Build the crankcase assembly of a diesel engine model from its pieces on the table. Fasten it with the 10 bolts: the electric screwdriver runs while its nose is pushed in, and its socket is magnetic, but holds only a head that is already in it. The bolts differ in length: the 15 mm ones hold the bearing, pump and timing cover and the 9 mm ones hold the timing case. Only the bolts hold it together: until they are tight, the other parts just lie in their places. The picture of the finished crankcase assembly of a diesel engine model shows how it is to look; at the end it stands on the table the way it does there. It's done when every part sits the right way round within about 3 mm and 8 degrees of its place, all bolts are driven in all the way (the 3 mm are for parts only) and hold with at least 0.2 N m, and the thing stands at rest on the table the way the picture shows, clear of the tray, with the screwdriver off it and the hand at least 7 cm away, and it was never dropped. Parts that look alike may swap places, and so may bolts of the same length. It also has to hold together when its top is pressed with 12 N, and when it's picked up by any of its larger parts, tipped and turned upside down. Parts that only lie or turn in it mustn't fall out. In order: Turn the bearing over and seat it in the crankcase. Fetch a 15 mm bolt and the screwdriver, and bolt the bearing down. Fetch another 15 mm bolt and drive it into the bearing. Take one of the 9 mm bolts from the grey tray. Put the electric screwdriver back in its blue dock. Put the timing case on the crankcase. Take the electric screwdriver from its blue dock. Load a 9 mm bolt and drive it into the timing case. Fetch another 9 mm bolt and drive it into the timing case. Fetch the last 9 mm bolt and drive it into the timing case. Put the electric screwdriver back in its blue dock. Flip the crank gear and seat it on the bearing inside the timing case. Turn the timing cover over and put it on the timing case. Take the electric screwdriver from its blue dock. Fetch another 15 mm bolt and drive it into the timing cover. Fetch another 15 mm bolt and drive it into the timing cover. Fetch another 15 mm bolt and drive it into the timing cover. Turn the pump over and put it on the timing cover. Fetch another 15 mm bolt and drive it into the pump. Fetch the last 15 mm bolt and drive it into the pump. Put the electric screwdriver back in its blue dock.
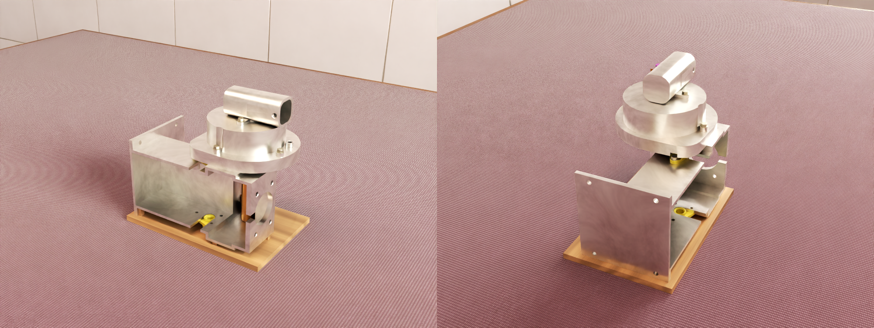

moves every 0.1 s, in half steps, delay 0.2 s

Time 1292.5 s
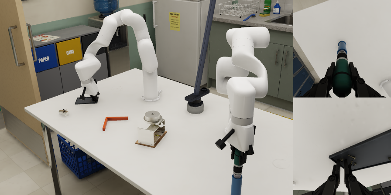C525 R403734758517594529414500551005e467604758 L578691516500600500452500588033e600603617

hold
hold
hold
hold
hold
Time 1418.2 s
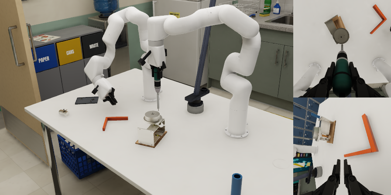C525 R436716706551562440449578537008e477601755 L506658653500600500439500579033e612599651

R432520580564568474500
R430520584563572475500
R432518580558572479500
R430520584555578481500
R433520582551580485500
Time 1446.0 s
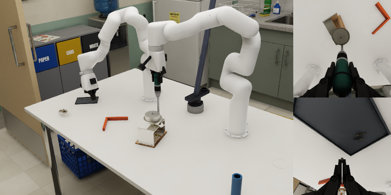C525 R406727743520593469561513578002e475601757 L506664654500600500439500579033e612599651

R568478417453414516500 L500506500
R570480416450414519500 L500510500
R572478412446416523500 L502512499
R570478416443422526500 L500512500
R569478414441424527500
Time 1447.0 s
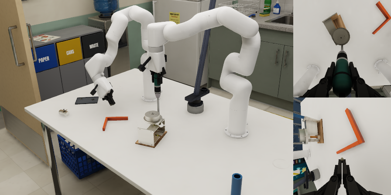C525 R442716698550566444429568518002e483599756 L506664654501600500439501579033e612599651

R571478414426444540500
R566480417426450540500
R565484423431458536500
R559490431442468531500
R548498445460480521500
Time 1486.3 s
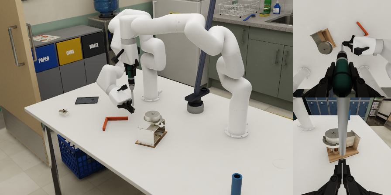C525 R469711664563539433427500431002e480601746 L472655661500600500434500575033e574607637

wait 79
R500498500
R500494500 L501498502500498500500
R500490500 L501498502500496500500
R500486500 L500498500500494500500
R501484502 L499498498500492500500
R501486502 L500498500500492500500
R501490502 L501498502500490500500
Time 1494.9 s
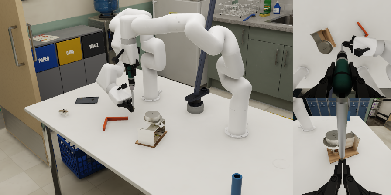C525 R470708664563539433427500431002e482601748 L472655661500600500431500572033e574607637

R498492501 L500498500500486500500
R497494500 L499498498500476500500
R499496498 L499498498498460501500
L502498499498448501500
R502498499 L501500502498446501500
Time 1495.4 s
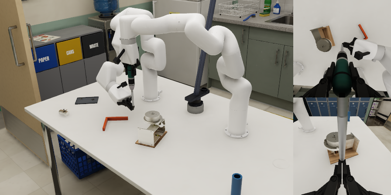C525 R469706664563540433427500431002e483600749 L472655661500600501418499557033e574607637

R503500500 L500500500500462500500
L500498500500500500500
R501500502 L500498500500534500500
R498500501 L500498500500552500500
L498498501500546500500
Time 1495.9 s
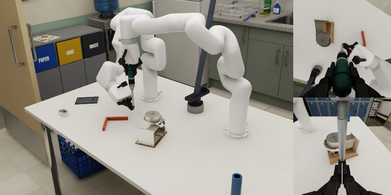C525 R470706664563539433427500431002e483600750 L472655661500600500410500544033e575607638

R497500500 L500498500498520501500
R499500498 L500498500498494501500
R502498499 L502498499500476500500
L499498498500472500500
L500498500500478500500
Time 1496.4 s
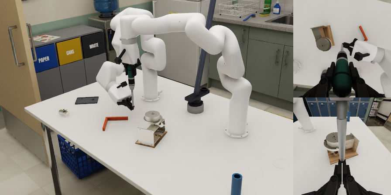C525 R469706664563539433427500431002e483600749 L472655661500600500416500554033e575607638

L498500501500484500500
hold
hold
L500498500
hold
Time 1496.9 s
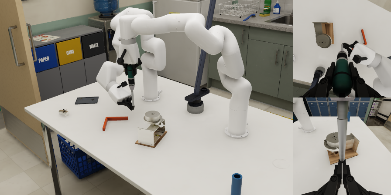C525 R470706664563539433427500431002e483600750 L472655661500600500410500544033e574607638

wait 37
R500500500500500500503
hold
hold
R498502501 L500496500
R494502508 L505490496
R482504519501500502500 L518484490
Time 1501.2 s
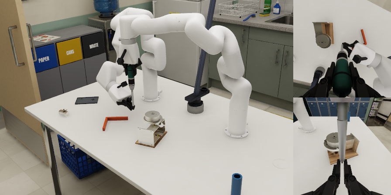C525 R470706664563539433427500431008e483600750 L472655661500600500410500544033e574607638

R469506532504500505500 L533480480
R454510548508500512503 L557484462
R444512561510500518503 L576492447
R435516572515498524503 L589498441
R432518577519498528497 L592502442
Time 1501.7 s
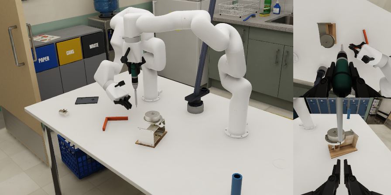C525 R462707672560545435427498431011e484600753 L481652656500600500410500544033e588601640

R428518578521498530500 L589504441
R426518580522498531500 L584508444
R426516580522496531500 L563510459
R428516578521496530500 L537512476
R426518580522496529500 L516510488
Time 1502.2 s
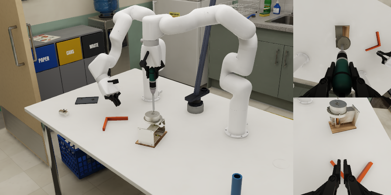C525 R442712695545571447430491429006e488599759 L504654640499600500410499544033e611599650

R428518578523496530500 L505504496
R423516579523496530500
R428516578523496530500
R425518581523496530500
R429516577525494529500
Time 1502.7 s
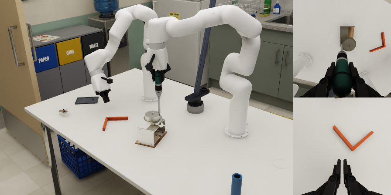C525 R425716714528588462435488425006e489598761 L507656638500600500410500544033e612599650

R426516580525494529500
R426514580525494529500
R424516584525496529500
R428516578526494527500
R426516580525496526500
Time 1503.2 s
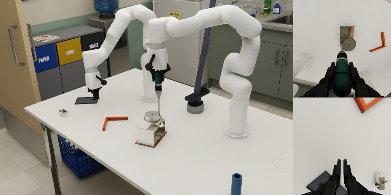C525 R405721737503599484442489419006e486599761 L507656638500600500410500544033e612599650

R426516580525494526500
R426516582526494527500
R431516576526494527500
R435518572524496524500
R443520562521496521500
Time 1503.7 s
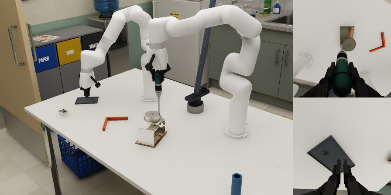C525 R388724757484599505447495415006e476601758 L507656638500600500410500544033e612599650

R460520542515498514500
R477518522508498509500
R489512509
R498508504501500502500
hold
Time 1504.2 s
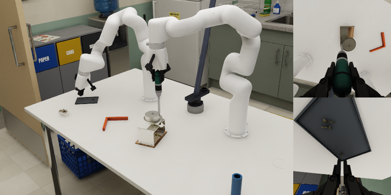C525 R377729769470594517450500414006e467604755 L507656638500600500410500544033e612599650

hold
hold
hold
hold
hold
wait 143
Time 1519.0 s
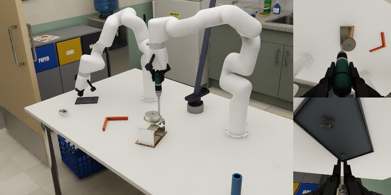C525 R377730769470594517450500414006e467604755 L507656638500600500410500544033e612599650

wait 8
R500500500499500498504 L502500499
R502502499498500494500 L502504499
R503504497494502487500 L500510500
R508508493488502476500 L500516500
R512510492482502470500 L500518500
R516512491480500467500 L500514500
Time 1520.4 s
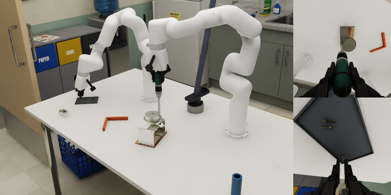C525 R378731768482598512449501414010e466605757 L507659638500600500410500544033e612599650

R513512491482500470500 L500508500
R506514495489502481500 L500506500
R502516496494500490500e481510493
R500512500 L498500501
R500508500 L498502501
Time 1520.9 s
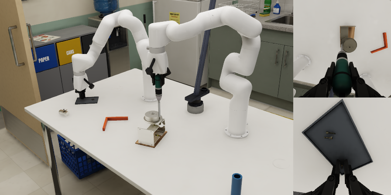C525 R380734767500600501449500414010e460607759 L507661638500600500410500544033e613599651

hold
R501504502 L500502500
hold
L500500500
L500500500
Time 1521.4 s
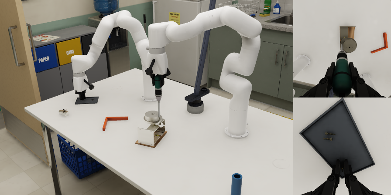C525 R380735767500600500449500414010e459608758 L507662638500600500410500544033e612599650

L501502502
L501502502
L500500500
hold
hold
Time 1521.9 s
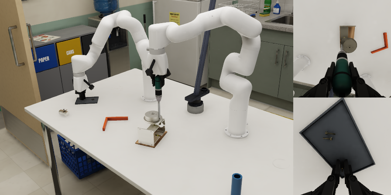C525 R380735767500600500449500414010e459608758 L507662639500600500410500544033e613599651

L500498500
hold
hold
hold
hold
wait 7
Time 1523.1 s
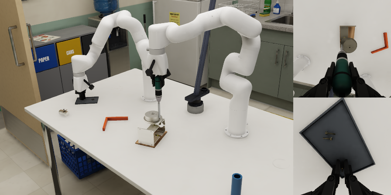C525 R380735767500600500449500414010e459608758 L507663638500600500410500544033e613599651

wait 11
R500500500500500500490
hold
hold
hold
hold
hold
hold
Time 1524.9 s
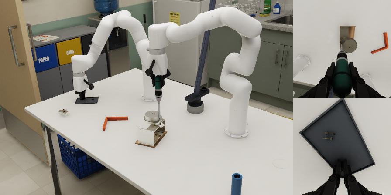C525 R380735767500600500449500414006e459608758 L507663638500600500410500544033e613599651

hold
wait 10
R500498500 L500500500
R502492499 L500502500
R505486496 L500506500
R508484491 L500506500
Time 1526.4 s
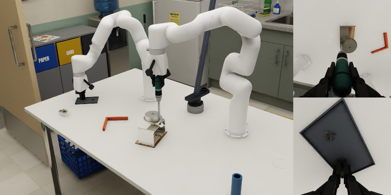C525 R380735767500600500449500414006e460607758 L507663638500600500410500544033e613599651

R520490480 L500506500
R525496473 L500508500
R523508478 L500512500
R511510485 L503514500
R506514495 L503512500
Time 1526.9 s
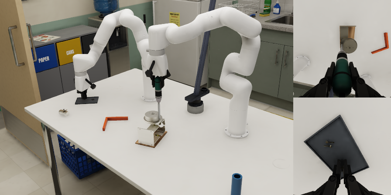C525 R385733762500600500449500414006e464605758 L506664638500600500410500544033e612599650

R503510497 L502512499
R500506500
R500504500
L503510500
L501510502
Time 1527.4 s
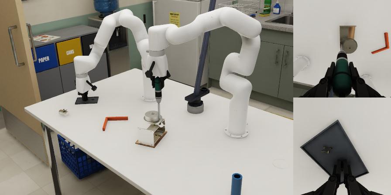C525 R385735761500600500449500414006e463606757 L506665638500600500410500544033e612599650

hold
hold
L503512500
hold
hold
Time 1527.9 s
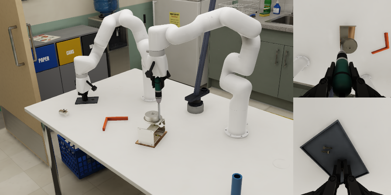C525 R385735761500600500449500414006e463606757 L506665638500600500410500544033e612599650

hold
L500512500
hold
L503512500
hold
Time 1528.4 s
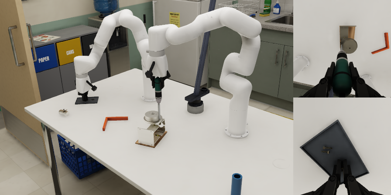C525 R385735761500600500449500414006e463606757 L506665638500600500410500544033e612599650

hold
hold
hold
hold
hold
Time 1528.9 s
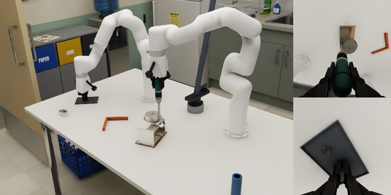C525 R385735761500600500449500414006e463606757 L506665638499600500410500544033e613599651

L503512500
hold
L503512500
hold
L503514500
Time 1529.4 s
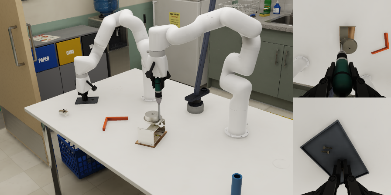C525 R385735761500600500449500414006e463606757 L506665638500600500410500544033e612599650

hold
hold
hold
hold
hold
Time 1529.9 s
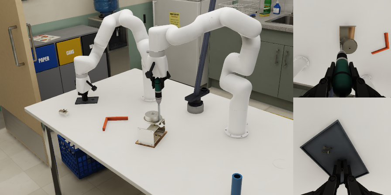C525 R385735761500600500449500414006e463606757 L506666638500600500410500544033e612599650

L503512500
hold
hold
hold
hold
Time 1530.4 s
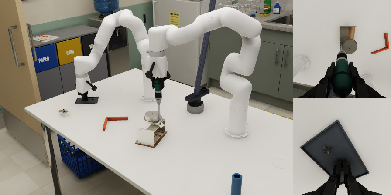C525 R385735761500600500449500414006e463606757 L506666638499600500410499544033e612599651

hold
L503512500
hold
hold
hold
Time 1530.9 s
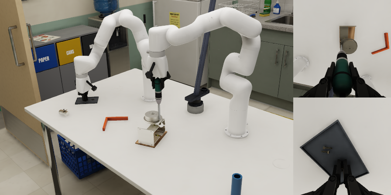C525 R385735761500600500449500414006e463606757 L506666638499600500410499544033e613599651

hold
hold
L503508500
L503504500
L503502500500500500500
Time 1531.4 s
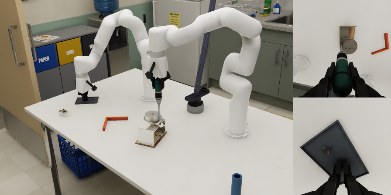C525 R385735761500600500449500414006e463606757 L506666638499600500410499544033e613599651

L503498500500494500500
L501498502500490500500
L501498502499490498500
L500498500500492497500
L502498499502496499500
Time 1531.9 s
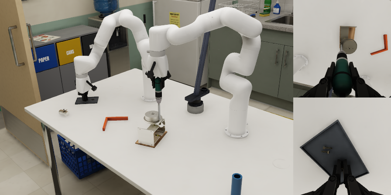C525 R385735761500600500449500414006e463606757 L507665639499600499408499538033e613599651

hold
L501498502
hold
hold
hold
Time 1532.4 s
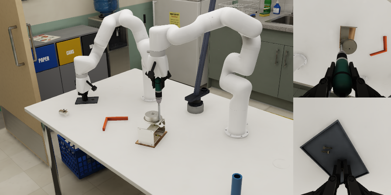C525 R385735761500600500449500414006e463606757 L507665638499600500407499537033e613599651

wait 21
R500500500500500500514
R500500500500500500504
hold
hold
hold
hold
hold
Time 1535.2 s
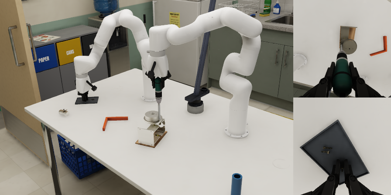C525 R385735761500600500449500414010e463606757 L507665638499600500407499537033e613599651

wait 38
R498500501 L500498500
R494500502
R491500505501500502500
R488498508503500503500 L499498498
R487498509503500503500 L499496498
R484500509501500504500 L500494497
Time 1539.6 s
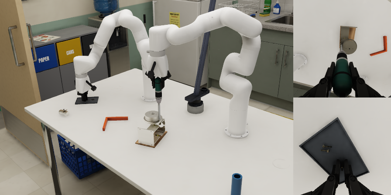C525 R384735762499600501449501414010e462606757 L507665638499600500407499538033e613599651

R485500510501500504500 L502492499
R487500509503500503500 L500490500
R490498506
R493502504501500502500 L500496500
R494502502
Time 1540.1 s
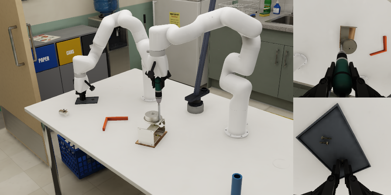C525 R380735764496600503449501414010e461607757 L506664638499600500407499537033e613599651

R497504500
hold
hold
hold
R500504500
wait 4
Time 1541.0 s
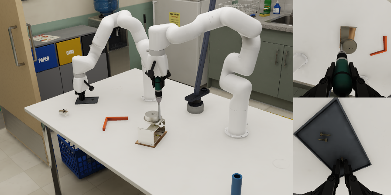C525 R380735765496600503449500414010e460607757 L507664638500600500407500537033e613599651

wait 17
R500504500500500500495
R500504500500500500495
R500504500501500502495
hold
hold
hold
hold
hold
